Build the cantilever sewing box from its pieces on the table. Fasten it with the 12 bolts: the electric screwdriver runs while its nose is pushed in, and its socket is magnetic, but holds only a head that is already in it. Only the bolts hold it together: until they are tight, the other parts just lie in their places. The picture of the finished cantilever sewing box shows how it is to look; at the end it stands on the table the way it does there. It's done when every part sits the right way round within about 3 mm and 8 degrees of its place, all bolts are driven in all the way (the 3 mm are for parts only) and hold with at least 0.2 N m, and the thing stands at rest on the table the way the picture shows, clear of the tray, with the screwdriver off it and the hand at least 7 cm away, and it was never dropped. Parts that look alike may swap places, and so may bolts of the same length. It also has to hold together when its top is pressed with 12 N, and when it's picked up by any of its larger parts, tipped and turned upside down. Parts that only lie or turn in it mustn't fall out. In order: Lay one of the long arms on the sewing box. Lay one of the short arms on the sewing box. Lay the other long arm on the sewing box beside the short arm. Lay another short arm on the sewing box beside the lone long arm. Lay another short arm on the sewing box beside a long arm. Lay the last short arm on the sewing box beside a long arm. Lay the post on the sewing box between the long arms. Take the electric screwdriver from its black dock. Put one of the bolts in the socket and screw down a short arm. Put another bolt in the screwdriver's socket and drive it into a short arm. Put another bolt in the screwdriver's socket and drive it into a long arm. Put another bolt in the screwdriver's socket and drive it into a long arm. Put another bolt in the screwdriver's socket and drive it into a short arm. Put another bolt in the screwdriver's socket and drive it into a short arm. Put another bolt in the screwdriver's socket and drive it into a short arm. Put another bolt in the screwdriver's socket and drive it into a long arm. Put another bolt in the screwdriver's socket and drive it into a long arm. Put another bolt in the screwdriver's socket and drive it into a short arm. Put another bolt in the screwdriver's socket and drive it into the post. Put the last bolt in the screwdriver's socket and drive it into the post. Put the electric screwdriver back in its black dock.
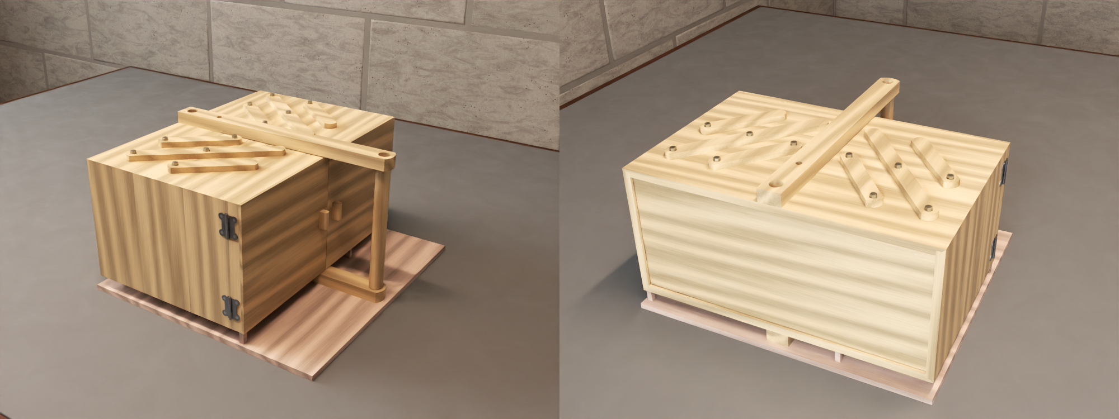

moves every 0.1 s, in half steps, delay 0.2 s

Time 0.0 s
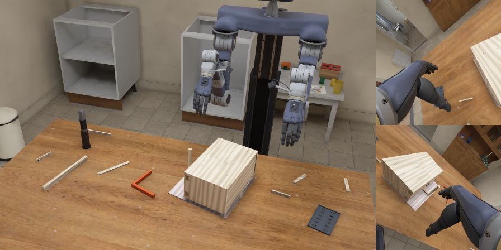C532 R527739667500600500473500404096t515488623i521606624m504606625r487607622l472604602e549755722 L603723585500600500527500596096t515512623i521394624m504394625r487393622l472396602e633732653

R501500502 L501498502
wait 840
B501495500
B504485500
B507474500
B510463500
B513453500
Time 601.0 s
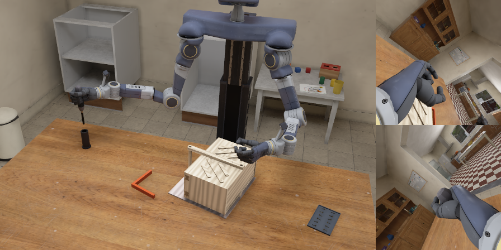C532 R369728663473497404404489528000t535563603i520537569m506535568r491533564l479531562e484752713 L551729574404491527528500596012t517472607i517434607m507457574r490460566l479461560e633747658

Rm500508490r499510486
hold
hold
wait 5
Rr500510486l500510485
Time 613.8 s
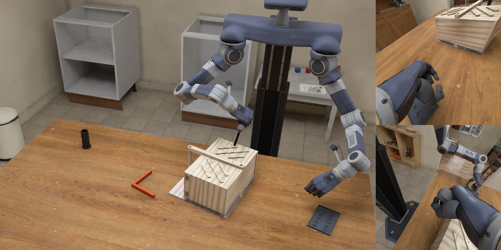C532 R576751648510593536598496483000t535563603i519537569m505536568r491532564l478531561e503734688 L638787576479591537587500549004t517467606i518440608m507457574r490460566l479461560e694739641

R562566515488452500500
R556570513489452497500m500508491e531506445
R545574511491454496500e537512453
R534574510494456497500i501507490
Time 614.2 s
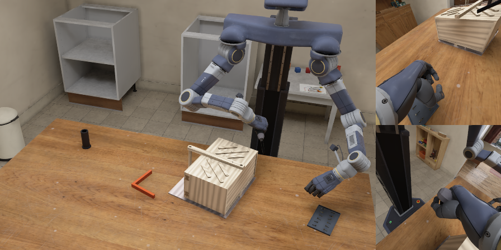C532 R590767651497595531598496521000t535563603i519537569m506536568r491532564l478531561e510736675 L638787576479591537587500549004t517467606i518440608m507457574r490460566l479461560e694739641

R526568508495458499500
R517558506495466499500
R511542503496476498500
R506526503496484498500
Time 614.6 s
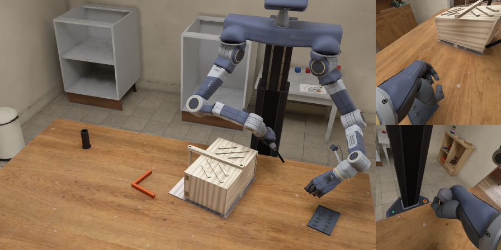C532 R596782652489596526586496551000t535563603i520537568m506536568r491532564l478531561e519738666 L638787576479591537587500549004t517467606i518440608m507457574r490460566l479461560e694739641

R502512503497492499500
R499504503
R498498501497500499500i501508490
R498496501496500498500l501509486
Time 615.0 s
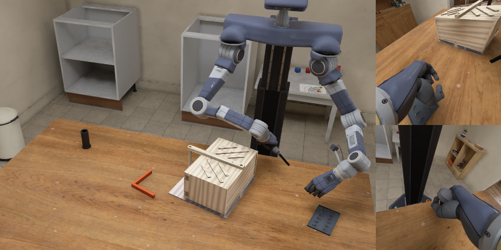C532 R597787653487596525582496557000t535563603i520537568m506536568r491532564l478531561e521738664 L638787576479591537587500549004t517467606i518440608m507457574r490460566l479461560e694739641

hold
hold
R501498502
Rm499508491
hold
